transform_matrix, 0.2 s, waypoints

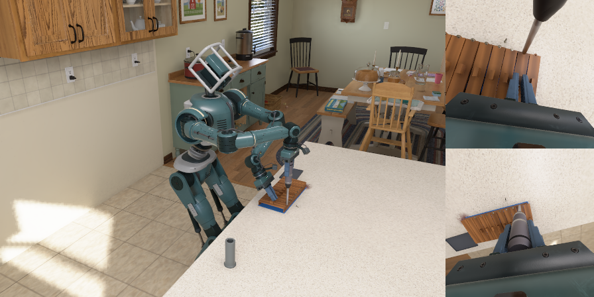R 527 -137 204, 0 0 -100, -6 -100 0, 32. L 461 -133 47, 60 -3 -80, -4 -100 0, 7. Base. Camera 1035 -1652 985, -45 80 -39, 87 49 0
right matrix: 0.998 -0.063 0.001 0.527 -0.063 -0.998 0.002 -0.137 0.001 -0.002 -1.000 0.204; gripper: 0.032
left matrix: 0.802 -0.043 0.596 0.461 -0.032 -0.999 -0.029 -0.133 0.597 0.004 -0.802 0.047; gripper: 0.007
base: 0.000 0.000 0.000

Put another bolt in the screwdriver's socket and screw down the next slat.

right matrix: 0.998 -0.063 -0.005 0.528 -0.063 -0.998 0.003 -0.138 -0.005 -0.003 -1.000 0.201; gripper: 0.000
left matrix: 0.807 -0.039 0.590 0.461 -0.029 -0.999 -0.027 -0.133 0.590 0.005 -0.807 0.042; gripper: 0.000
